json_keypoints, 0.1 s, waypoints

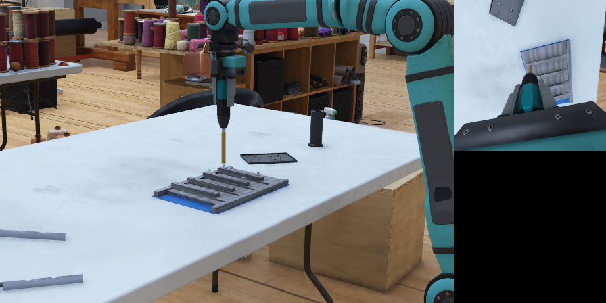R 765 -90 209, -2 0 -100, -100 6 2, 33. Base. Camera -322 1526 572, 54 -81 -25, -83 -56 2
{"arm": {"points": [767.5, -89.8, 328.8, 791.3, -91.3, 208.2, 738.0, -88.1, 209.5]}, "base": [0.0, 0.0, 0.000]}

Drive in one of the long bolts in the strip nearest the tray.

{"arm": {"points": [767.6, -89.9, 329.6, 786.5, -91.1, 209.1, 743.2, -88.5, 210.1]}}
